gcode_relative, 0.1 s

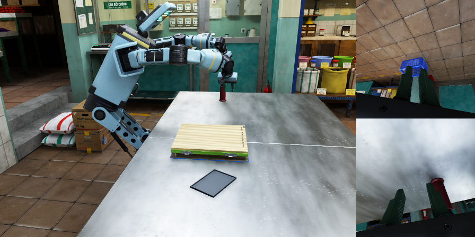R 650 -254 115, 21 45 -87, -92 39 -2, 38. L 775 293 175, 40 34 -85, -64 77 0, 13. Base. Camera 219 -1981 563, 6 94 -34, 100 -7 -3

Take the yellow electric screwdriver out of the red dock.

T1 G91 G1 X-0.1 Y9.5 Z16.2 A-1.9 B0.2 C1.3 S43.9
